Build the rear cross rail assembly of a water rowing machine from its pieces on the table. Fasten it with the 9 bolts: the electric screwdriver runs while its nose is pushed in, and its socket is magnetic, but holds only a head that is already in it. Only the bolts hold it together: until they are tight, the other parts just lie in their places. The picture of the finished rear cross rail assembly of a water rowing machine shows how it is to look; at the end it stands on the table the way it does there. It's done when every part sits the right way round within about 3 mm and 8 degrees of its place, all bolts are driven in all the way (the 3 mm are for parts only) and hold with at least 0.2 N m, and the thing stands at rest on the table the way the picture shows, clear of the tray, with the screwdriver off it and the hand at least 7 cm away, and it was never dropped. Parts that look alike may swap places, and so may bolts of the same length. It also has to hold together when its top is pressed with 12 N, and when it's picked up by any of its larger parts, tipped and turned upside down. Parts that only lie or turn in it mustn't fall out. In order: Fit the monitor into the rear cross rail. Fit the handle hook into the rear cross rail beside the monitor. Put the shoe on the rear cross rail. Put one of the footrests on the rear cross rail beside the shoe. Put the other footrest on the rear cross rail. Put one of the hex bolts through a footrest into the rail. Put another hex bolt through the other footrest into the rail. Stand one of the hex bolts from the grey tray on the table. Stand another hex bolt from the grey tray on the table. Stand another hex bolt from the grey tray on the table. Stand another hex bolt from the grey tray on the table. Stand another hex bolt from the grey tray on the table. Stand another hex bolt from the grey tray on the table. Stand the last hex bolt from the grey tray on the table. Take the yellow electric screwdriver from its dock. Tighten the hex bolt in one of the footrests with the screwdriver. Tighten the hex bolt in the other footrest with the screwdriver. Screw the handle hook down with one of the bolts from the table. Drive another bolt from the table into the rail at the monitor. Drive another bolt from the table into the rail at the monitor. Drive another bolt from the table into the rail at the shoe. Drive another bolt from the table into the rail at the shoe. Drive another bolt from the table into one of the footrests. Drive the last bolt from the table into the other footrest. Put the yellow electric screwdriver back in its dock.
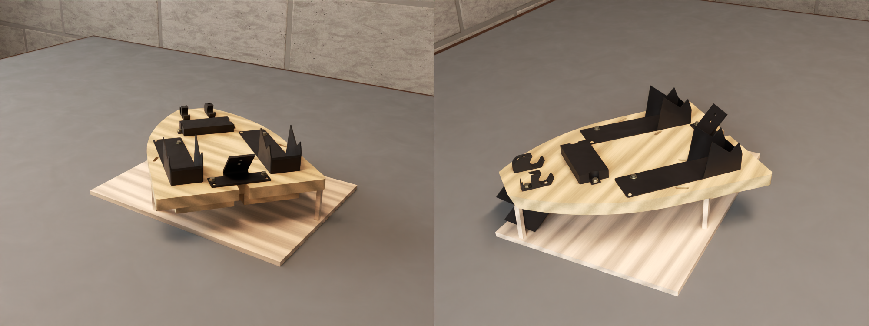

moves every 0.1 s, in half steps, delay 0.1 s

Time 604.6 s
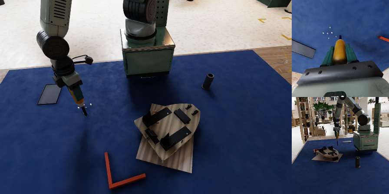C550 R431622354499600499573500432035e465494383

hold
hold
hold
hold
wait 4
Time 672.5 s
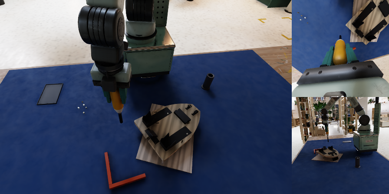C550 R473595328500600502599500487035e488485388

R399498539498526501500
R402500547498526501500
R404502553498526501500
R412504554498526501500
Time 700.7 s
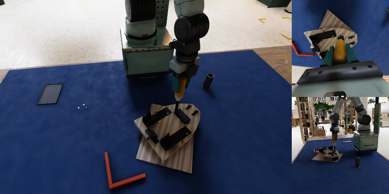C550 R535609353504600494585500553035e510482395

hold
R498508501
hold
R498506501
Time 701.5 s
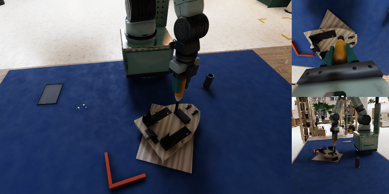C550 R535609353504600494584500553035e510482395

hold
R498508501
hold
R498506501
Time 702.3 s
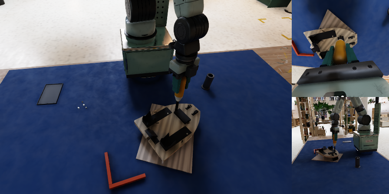C550 R535610353504600494584500554035e510482394

R498508501
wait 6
R498506501
R498502501500498500500
R498498501500494500500
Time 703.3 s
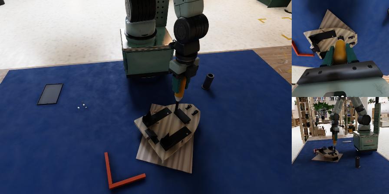C550 R535609353504600494584500554035e510482394

R500496500500494503500
R500494500
R500490500
R498486501500500500500
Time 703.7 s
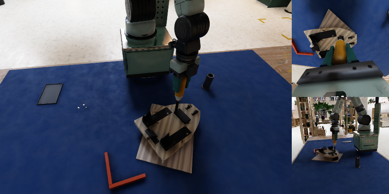C550 R535608353504600494583500556035e509482395

R498480501
R498478501
R500474503
R500472503
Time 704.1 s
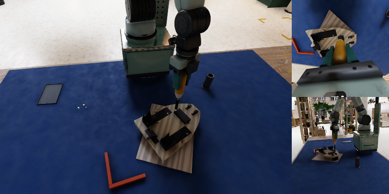C550 R535604353504600494583500556035e508480399

R498474504
R498478501
R498486501
R500492500
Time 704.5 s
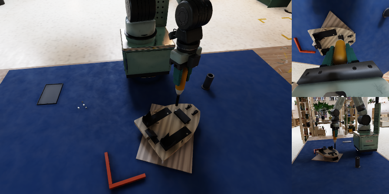C550 R535600354504600494583500556035e506478402

hold
hold
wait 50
R496488498
R491470495500504500500
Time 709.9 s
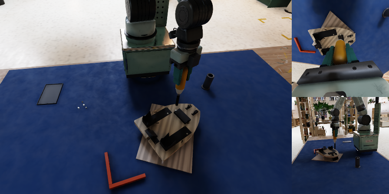C550 R534598353504600494583500556035e506478403

R470458485500512500500
R441460470500524500500
R415470463503532500500
R402480463503536500500
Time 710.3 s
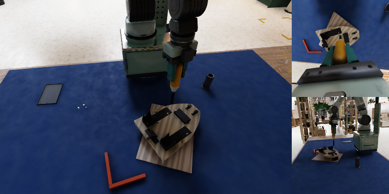C550 R523591348503600494590500543035e502476407

R398490468501536502500
R395496473501536502500
R396498480501536502500
R393500487501538502500
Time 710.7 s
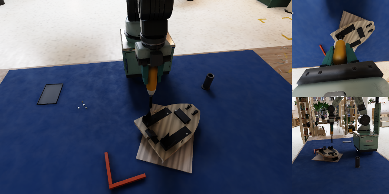C550 R501590342501600495598500517035e497476405

R389500495501538502500
R392498501503536500500
R394498507503536500500
R394498515503536500500
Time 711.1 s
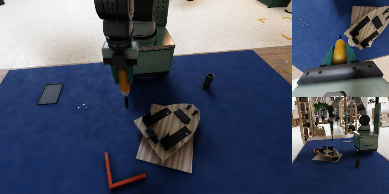C550 R477590342500600497599500490035e491477404

R395498522501536502500
R395498529500536500500
R401500532502536499500
R403500538503536500500
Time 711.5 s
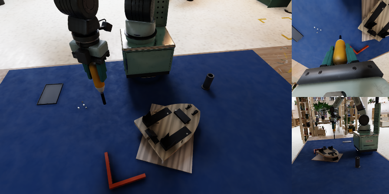C550 R452591349499600498592500460035e485478403

R407506543503534500500
R406514549502534499500
R413528551502532499500
R426544551501530502500
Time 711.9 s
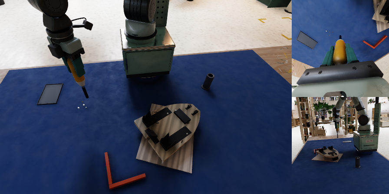C550 R435594358500600500581500442035e478480401

R444566542501524502500
R465584527500514500500
R484586515502506499500
R495570507
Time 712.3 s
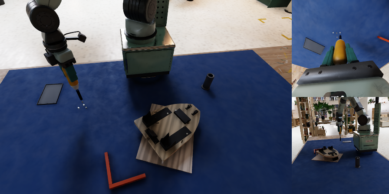C550 R427610365500600500574500432035e467487393

R500546503
hold
R500502500
hold
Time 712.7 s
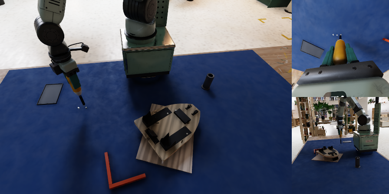C550 R426617365500600501574500432035e464490390

hold
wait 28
R503502500
R507512499
R509518498
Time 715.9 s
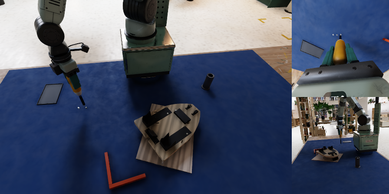C550 R427618365500600500574500432035e464490389

R504518499
R500514500
R500508500
R500504500
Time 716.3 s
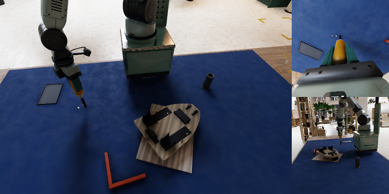C550 R428621365500600500574500432035e462492387

hold
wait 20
R500500500
hold
R500500500
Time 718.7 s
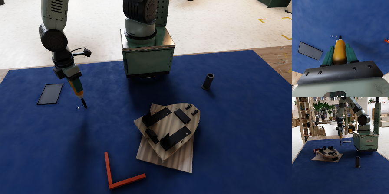C550 R428622365500600501574500432035e462492387

R500500500
R500500500
R500500500
R500500500
